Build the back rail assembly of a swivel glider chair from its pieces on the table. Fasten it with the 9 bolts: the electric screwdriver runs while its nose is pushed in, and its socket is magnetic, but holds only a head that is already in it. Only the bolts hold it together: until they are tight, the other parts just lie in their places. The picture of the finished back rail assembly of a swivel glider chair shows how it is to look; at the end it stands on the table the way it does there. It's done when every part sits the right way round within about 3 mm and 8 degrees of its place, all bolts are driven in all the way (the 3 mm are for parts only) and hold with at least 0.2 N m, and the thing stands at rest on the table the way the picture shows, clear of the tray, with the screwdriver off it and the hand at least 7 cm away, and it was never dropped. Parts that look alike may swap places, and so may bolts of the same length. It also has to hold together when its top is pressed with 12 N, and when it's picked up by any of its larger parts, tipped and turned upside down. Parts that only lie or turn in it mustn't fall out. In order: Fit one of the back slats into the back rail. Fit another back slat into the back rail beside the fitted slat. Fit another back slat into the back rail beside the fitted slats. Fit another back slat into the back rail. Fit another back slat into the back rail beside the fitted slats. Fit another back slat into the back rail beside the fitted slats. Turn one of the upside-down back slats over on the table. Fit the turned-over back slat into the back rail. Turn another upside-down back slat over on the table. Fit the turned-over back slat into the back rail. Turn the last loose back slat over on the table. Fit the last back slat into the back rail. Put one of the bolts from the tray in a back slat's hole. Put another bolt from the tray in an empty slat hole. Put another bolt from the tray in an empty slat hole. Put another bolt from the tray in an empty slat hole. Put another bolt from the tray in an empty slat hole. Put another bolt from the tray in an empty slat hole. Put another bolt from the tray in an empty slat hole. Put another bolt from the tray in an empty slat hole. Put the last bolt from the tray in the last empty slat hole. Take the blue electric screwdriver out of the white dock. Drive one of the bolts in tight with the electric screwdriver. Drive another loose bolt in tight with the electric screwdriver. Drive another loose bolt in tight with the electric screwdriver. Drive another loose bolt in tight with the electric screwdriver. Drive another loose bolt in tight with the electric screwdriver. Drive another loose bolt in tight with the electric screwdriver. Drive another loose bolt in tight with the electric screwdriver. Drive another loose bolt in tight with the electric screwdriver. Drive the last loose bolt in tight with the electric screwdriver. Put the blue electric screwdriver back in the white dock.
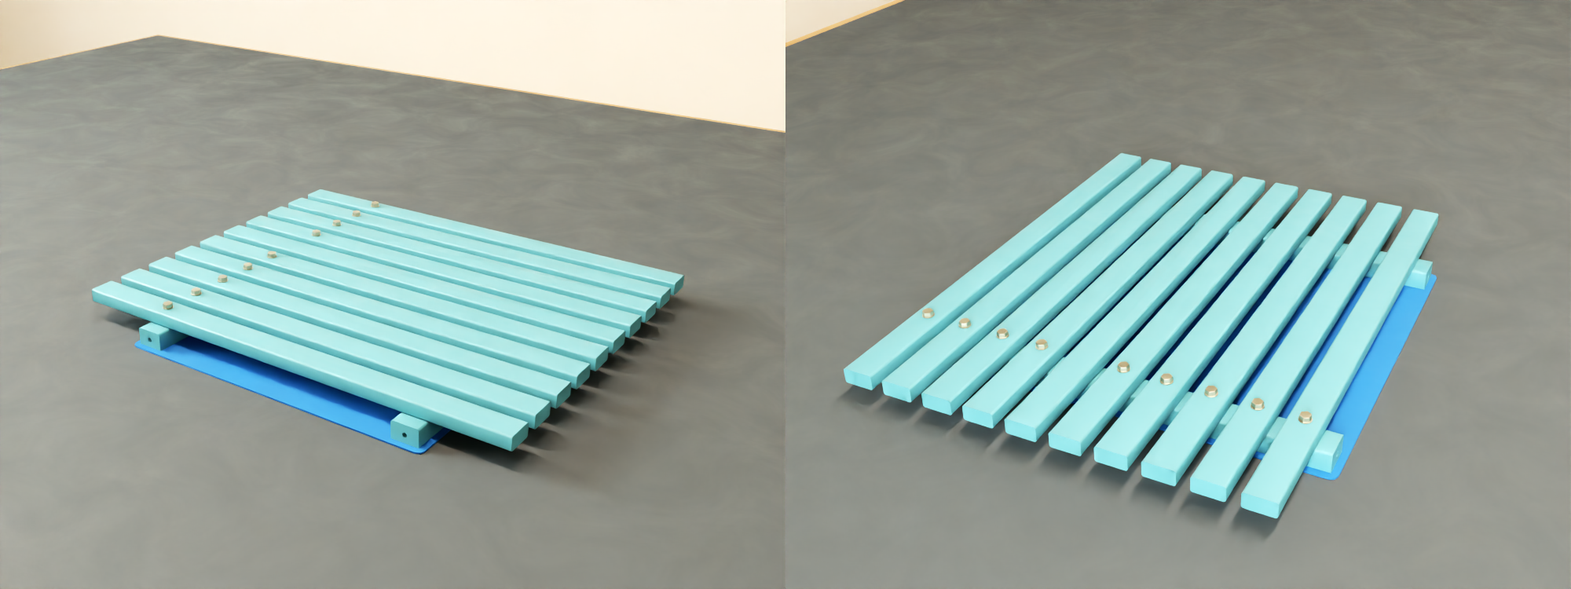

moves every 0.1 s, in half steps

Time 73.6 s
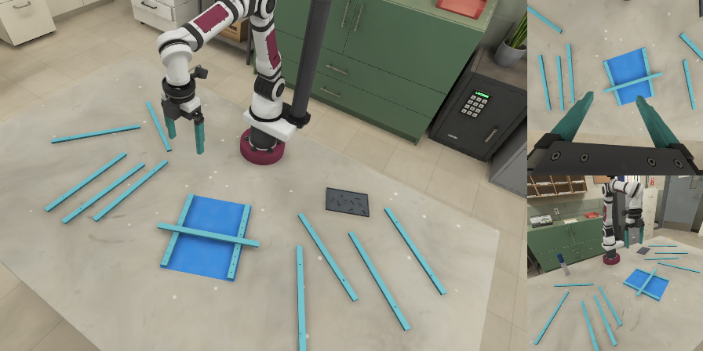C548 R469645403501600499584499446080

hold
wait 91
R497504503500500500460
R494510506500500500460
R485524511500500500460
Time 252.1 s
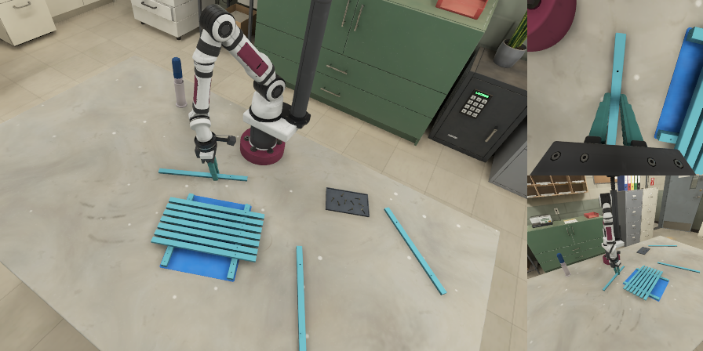C548 R481721442518598498495499400017

R499476498
R499458496
R501448491
R507454477
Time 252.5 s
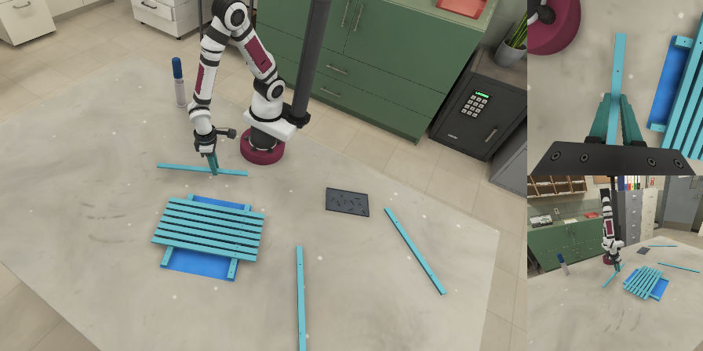C548 R481712440517598498495499400017

R512468458499502498500
R520482437499502496500
R530492423499504496500
R541494416499504496500
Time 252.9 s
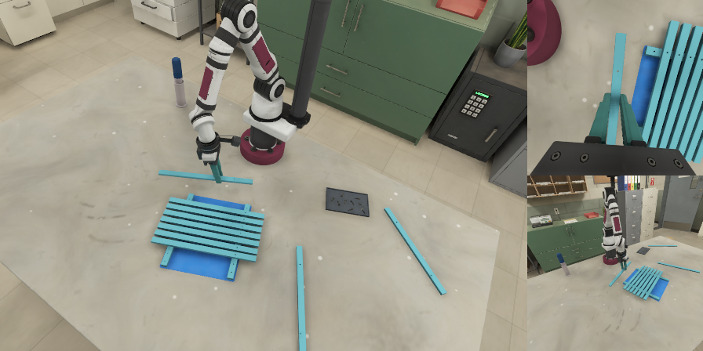C548 R486708427518598499493500400017

R548494418497504497500
R547496431
R543500449496502495500
R530514468
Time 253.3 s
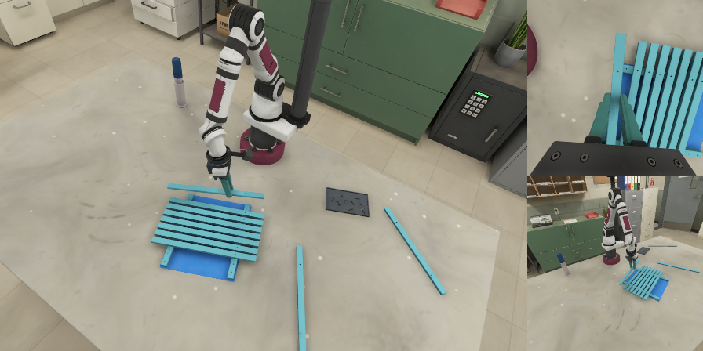C548 R496708413520598498491500400017

R517526482497502499500
R508528491
R502520499
R500510500
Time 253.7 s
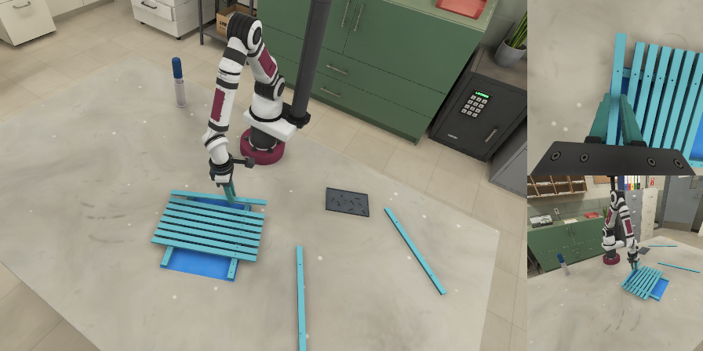C548 R497713412521598497490499400017

hold
R500500500
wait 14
R500504500
R500508500
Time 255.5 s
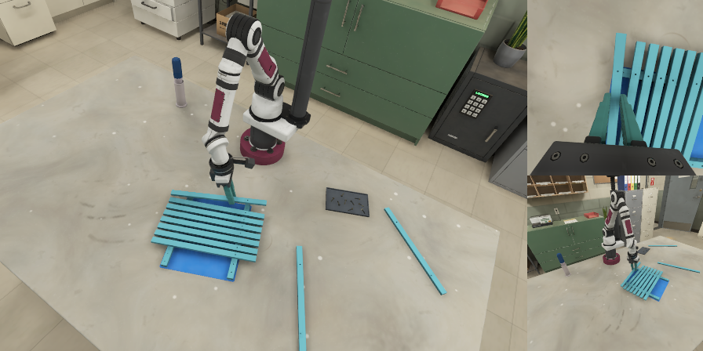C548 R497714412520598497490499400017

R500510500
R500508500
R500508500
R500508500
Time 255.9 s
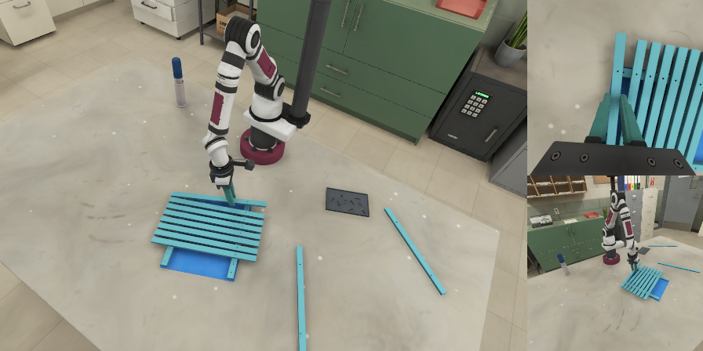C548 R497716412520598497490499400017

hold
R498502501
R498502501
R498502501
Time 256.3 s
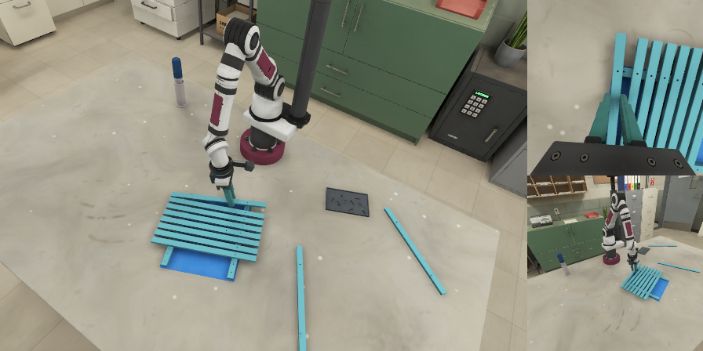C548 R497716412520598497490499400017

R499502498
R499502496501500497500
R501502497
R502502499
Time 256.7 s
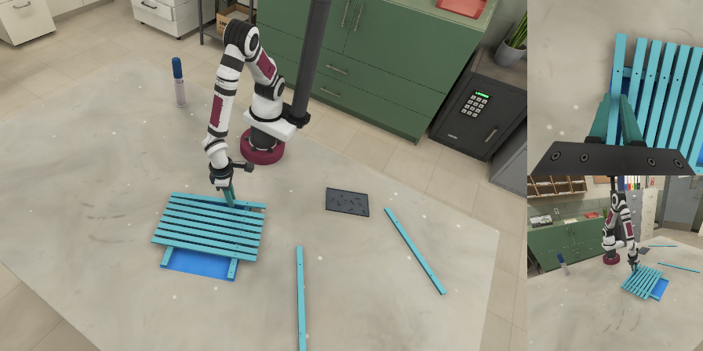C548 R497717411520598497490500401017

R503502501
R503502501
R501502504
hold
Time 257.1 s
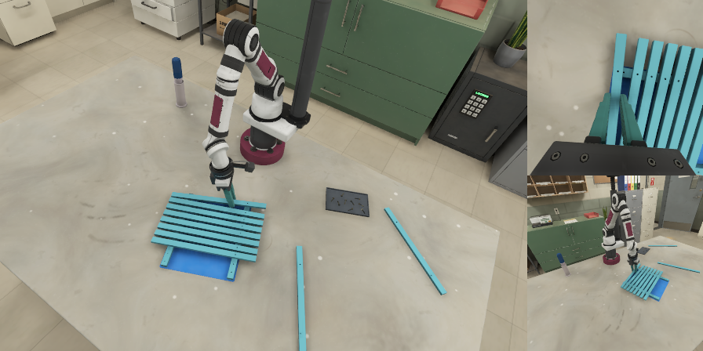C548 R497717412520598497491499400017

R501502502
R498502501
hold
R497502499
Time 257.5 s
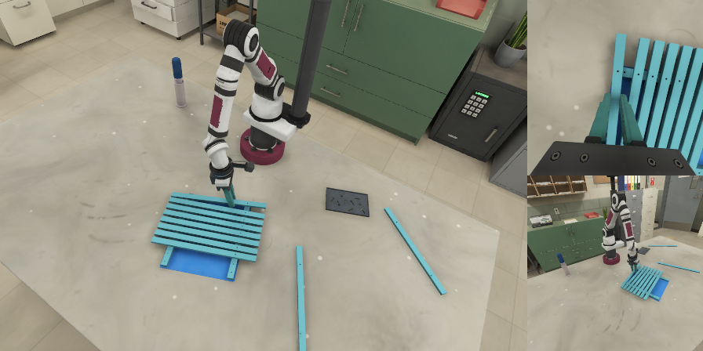C548 R497717412521598497491499400017

hold
R497502497
R499502496
R499502498
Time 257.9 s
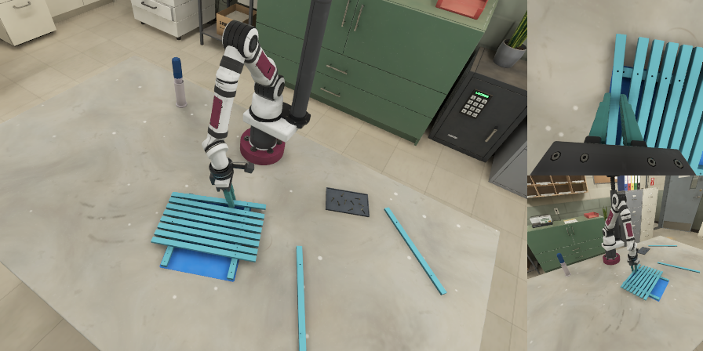C548 R497718412521598498490500401017

R501502502
R501502504500498500500
R500502506500496500500
R500504506
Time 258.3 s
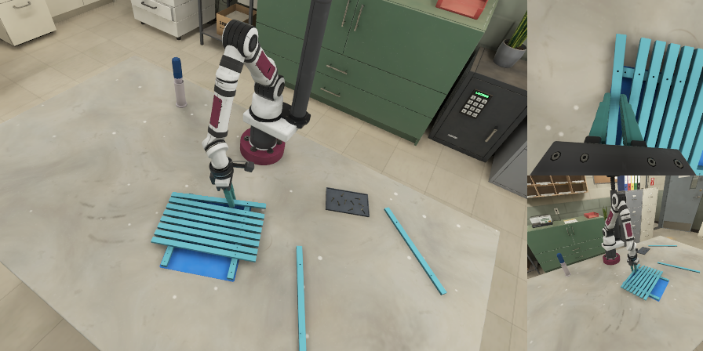C548 R497718412521598497492499400017

R499504504500498500500
hold
hold
hold
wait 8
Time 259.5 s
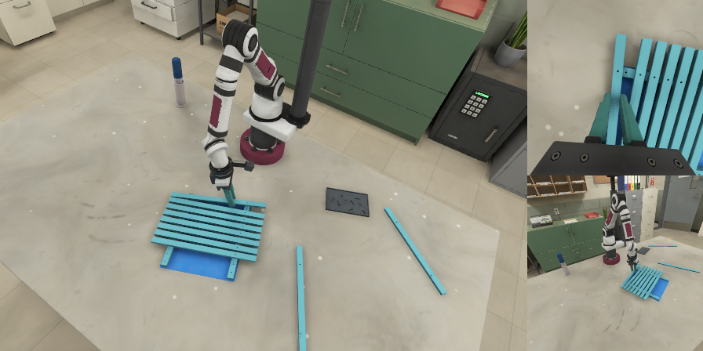C548 R497718413521598497493498400017

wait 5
R500504500502500499515
R500504500502500499509
hold
hold
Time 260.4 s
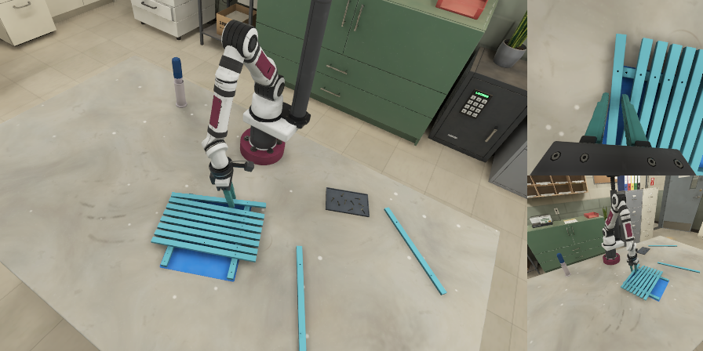C548 R497718413521598498493499400026

R500500500
R500492500
R500482500
R498480501
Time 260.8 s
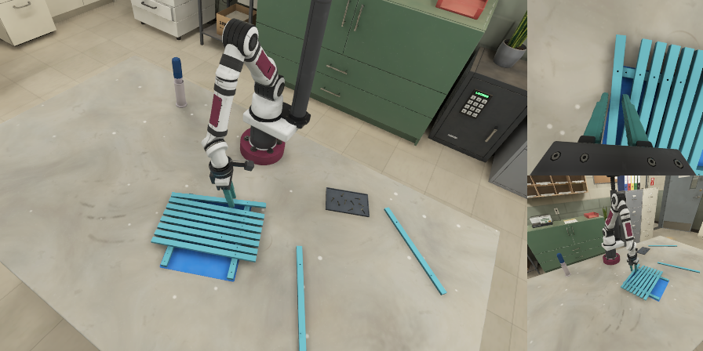C548 R497716413521598498493499400026

R501482504
R504486513500504500500
R505492523500508500500
R506496532500510500500
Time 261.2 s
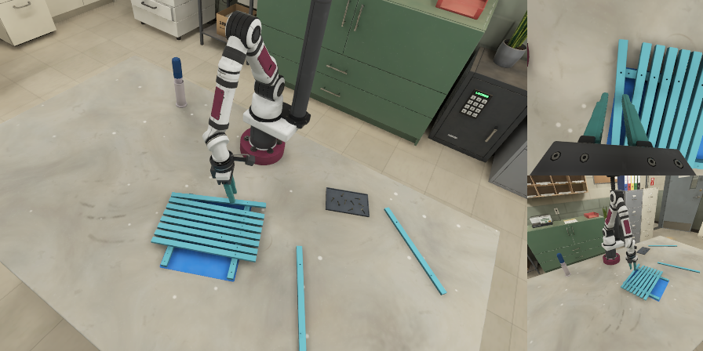C548 R498713415521598497490499401026

R506502538500510500500
R503508530500508500500
R503516518502504499500
R502520508
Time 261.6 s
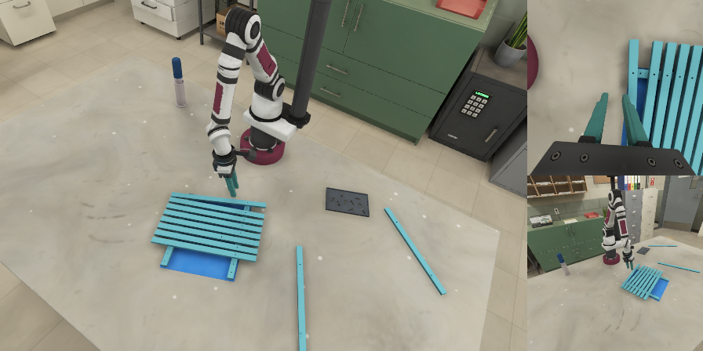C548 R498715422521598495484499401026

R501520502
R499514496
R499508490
R498502486
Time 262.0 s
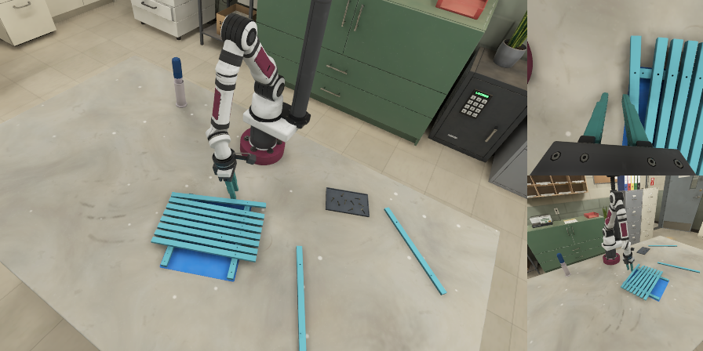C548 R498718421521598496484499401026

R498500486
R498500488
R497500490
R498500492
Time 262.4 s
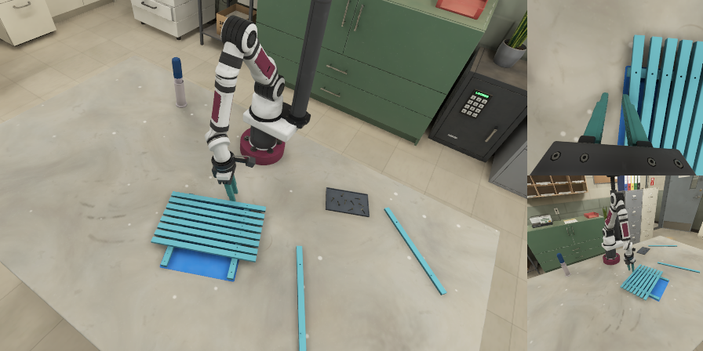C548 R498718418521598496484500401026

R498502494
hold
hold
hold
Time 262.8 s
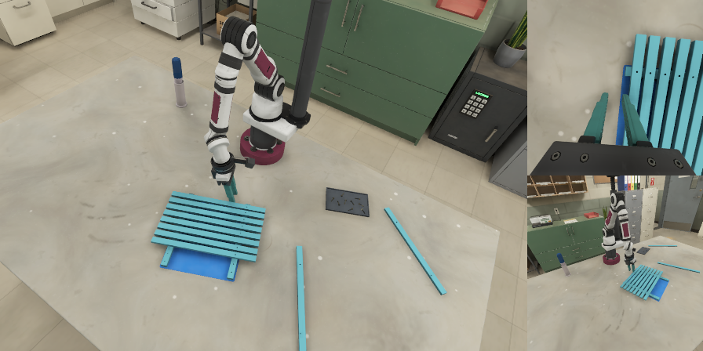C548 R498719418521598496484499401026

R502500499
hold
R500500500
hold
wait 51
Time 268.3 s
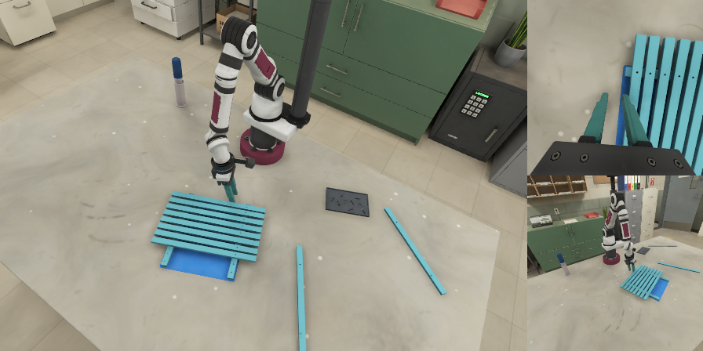C548 R498719418521598496484499401026

R501496504
R502486508
R502466506
R501454497500496500505
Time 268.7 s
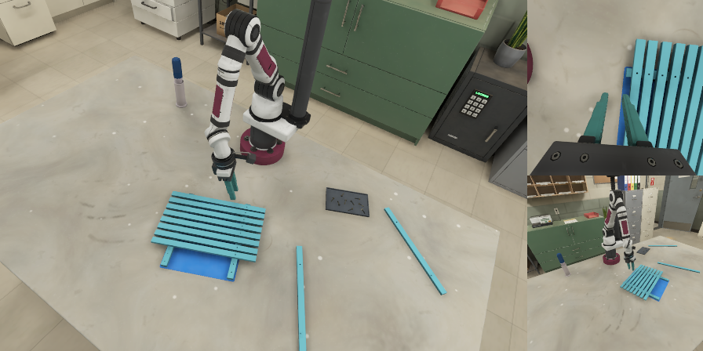C548 R498713419521598496484499401026

R506460486501486502500
R516474472501472504500
R529490451500454506500
R540500435498440507500
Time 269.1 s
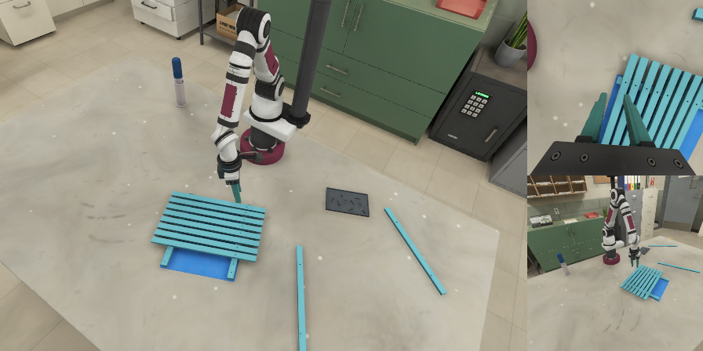C548 R503709411517599501511499401031

R552504427498430507500
R561504422496424508500
R569506426494424506503
R576506430493426504500
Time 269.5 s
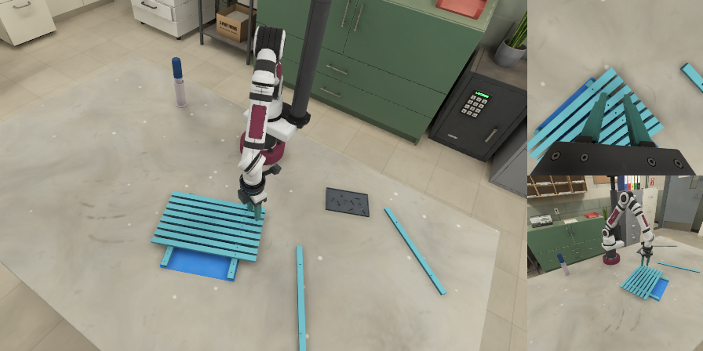C548 R518710395509599507562500421031

R582506434493426504500
R588506439490428503495
R593506443490430501500
R593504450492434500500
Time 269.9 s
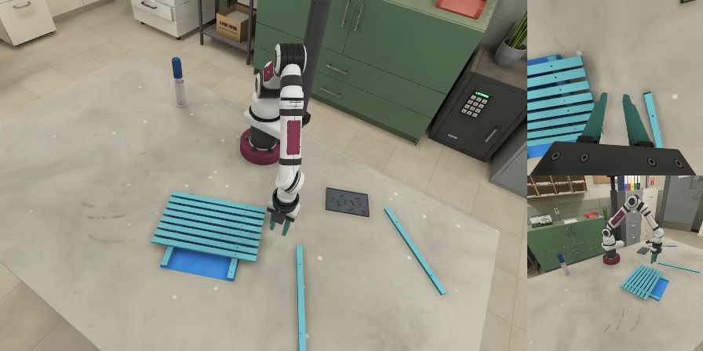C548 R537711383502600505593500463029

R587504458491442499500
R574504468493452498500
R552502479495468497500
R532502488495480497500
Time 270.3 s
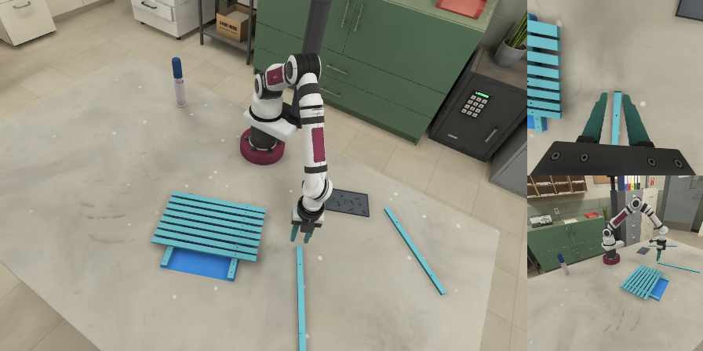C548 R551711377501600501600499493029

hold
R503500497
hold
hold
hold
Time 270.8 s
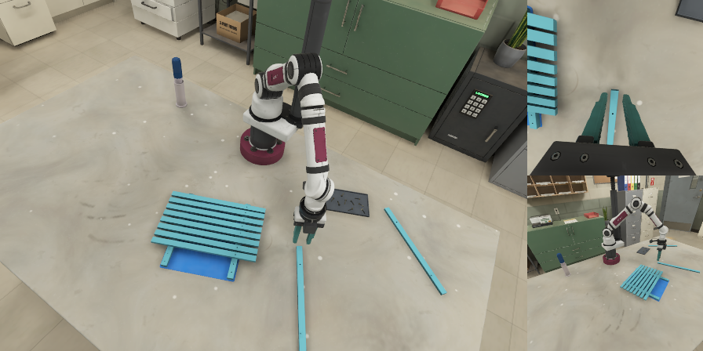C548 R552711377501600500600499495029

hold
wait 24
R500506500500500500496
R500518500
R498528501
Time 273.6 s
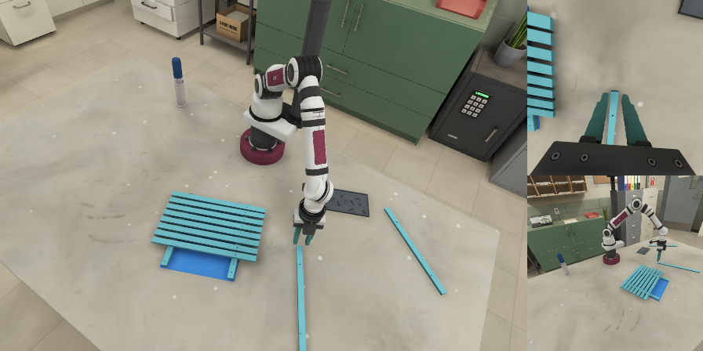C548 R552714377501600500600499495025

R497532499
R497530499500498500500
R500526500
R500518500500500500500
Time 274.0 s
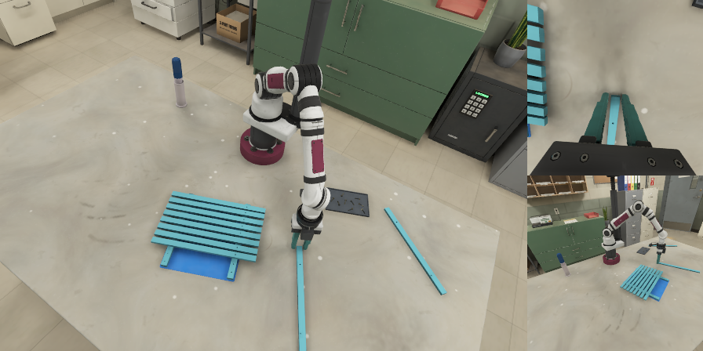C548 R551720377501600500600499496025

R500512500
R500506500
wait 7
R500500500
R500498500500500500497
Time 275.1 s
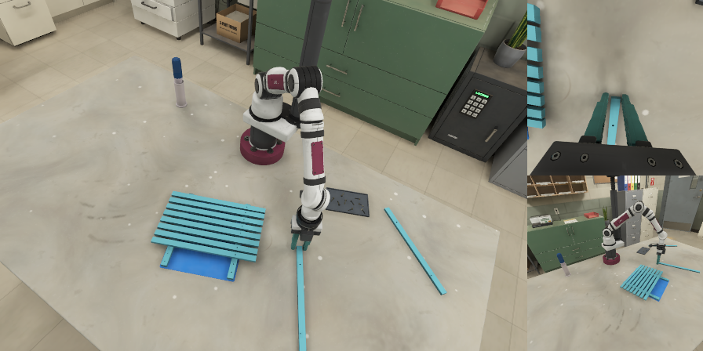C548 R551721377501600500600499496025

R500498500500500500496
R500500500500500500509
R499500498500500500497
hold
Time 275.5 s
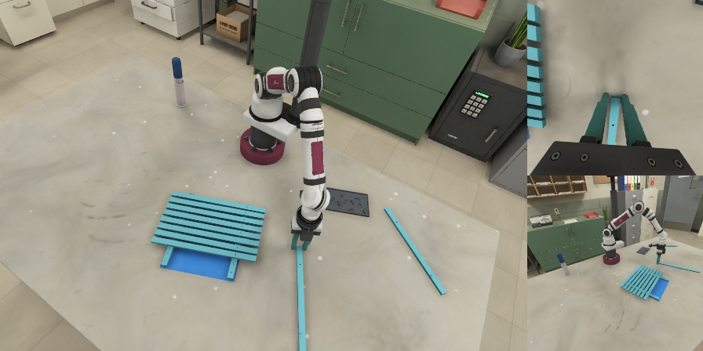C548 R551721377501600500600499496020

R500500500500500500497
R500500500500500500497
hold
hold
hold
hold
R500500500500500500496
R500500500500500500509
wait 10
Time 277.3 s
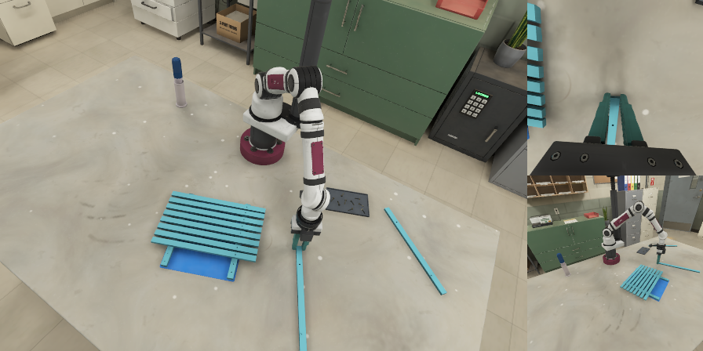C548 R551721377501600500600499496018

R500494500
R503484501
R502468499
R500454500
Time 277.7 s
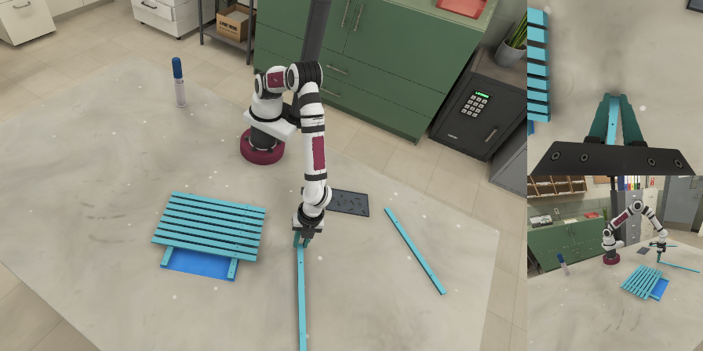C548 R552716377501600500600499496018

R499442498
R500434500
R500424500
R501412497
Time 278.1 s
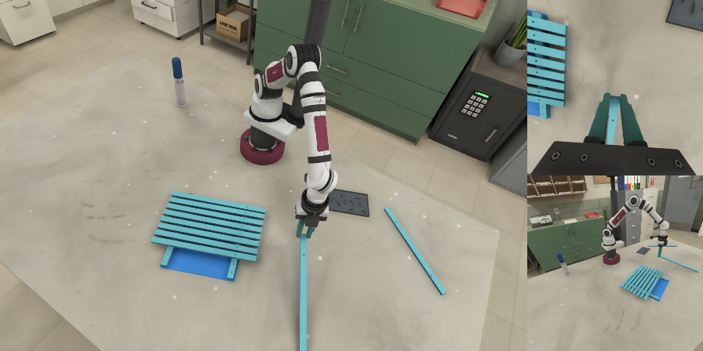C548 R552701377501600500600499496018

R501402497
R500398500
R499398503
R499398504
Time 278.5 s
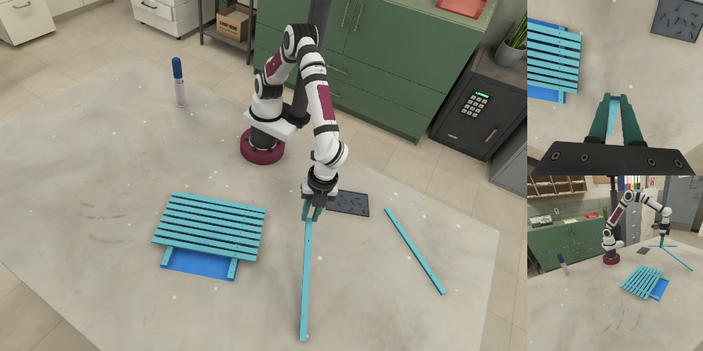C548 R552678377501600500600499496018

R501396502
R502396499
R501396497
R500396500
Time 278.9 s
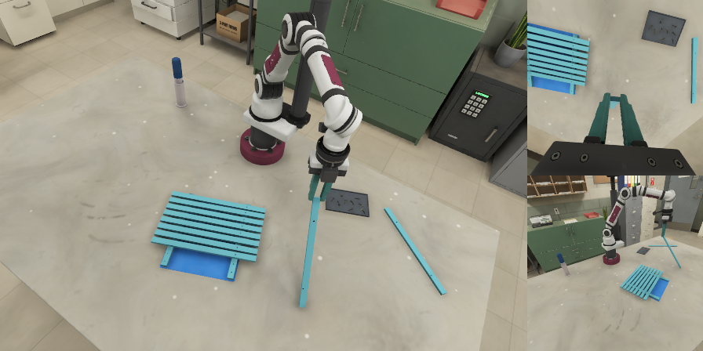C548 R552655377501600500600499496018

R496402501502498499500
R494414502504494501500
R488432502509488501500
R478452505513478502500
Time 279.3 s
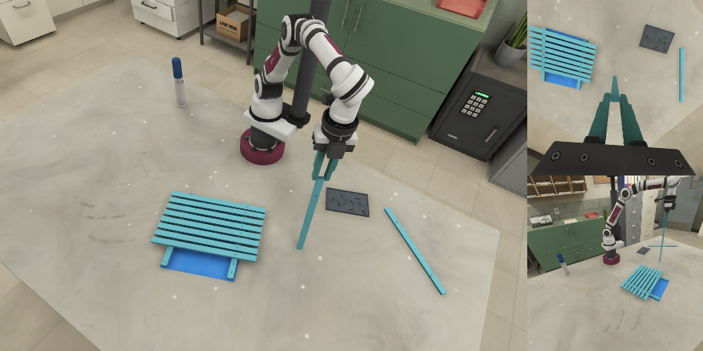C548 R550638378501600504600499503018

R469472514520470502500
R460486527524462503500
R453496544527454506500
R446498561531450511500
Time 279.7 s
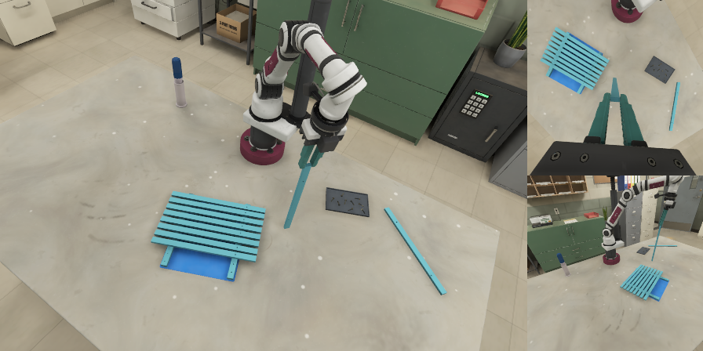C548 R541635386494598521594499533018

R442498577531450513500
R445496586528450516500
R452496593526452517500
R459500595524458517500
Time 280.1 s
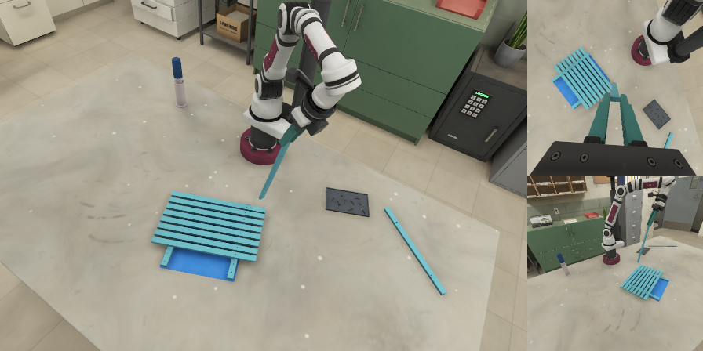C548 R529634405474591532577499564018

R465500595520462517500
R469498594518464517500
R476500585515470514500
R484506570512478511500
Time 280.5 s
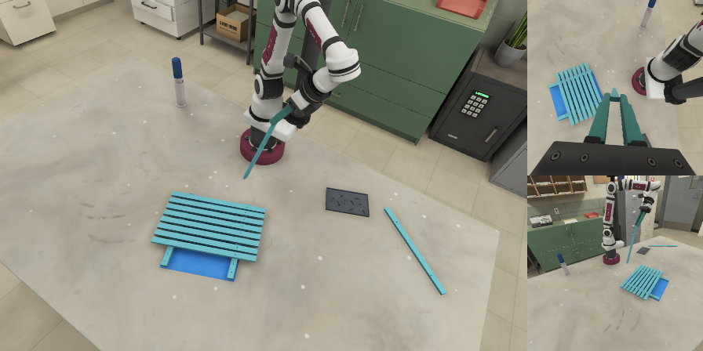C548 R523634424456584533559500580018

R490522549509484508500
R496542528506490505500
R506550506503496503500
R520546490
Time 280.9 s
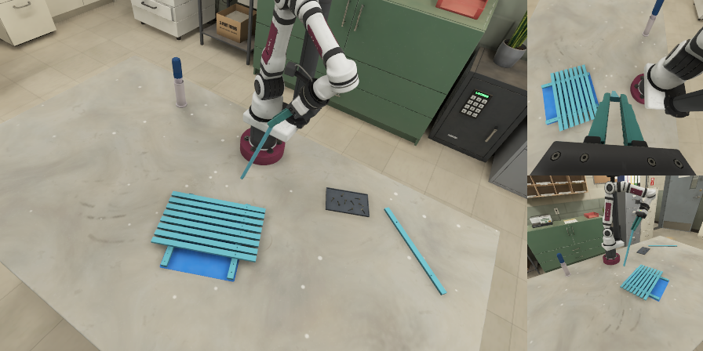C548 R523643428450580533554499584018

R536538476
R554528464
R566526458
R574530456
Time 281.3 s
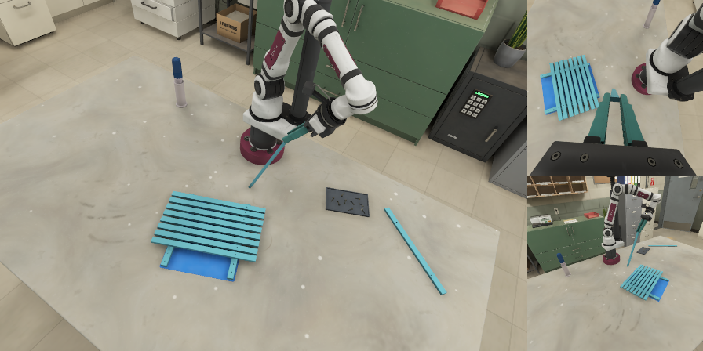C548 R536649421450580533554499584018

R574538454
R572546454
R570554457
R569560459498500494500
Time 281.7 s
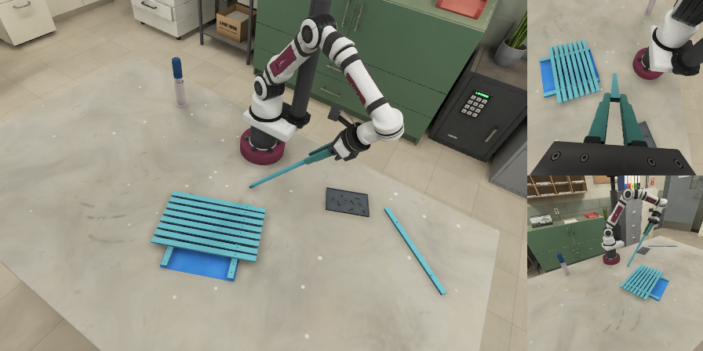C548 R551660411450580533555499584018

R565564459496500493500
R561568460493500492500
R557572461493500492500
R553576462495500491500
